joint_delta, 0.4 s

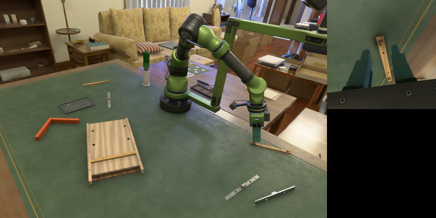R joints -43 43 60 115 -66 43 7, -31 429 807, -11 24 -96, -89 -45 0, 34. Camera 721 629 1331, -60 -60 -53, -73 69 5

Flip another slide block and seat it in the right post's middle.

R489511453535455409578494
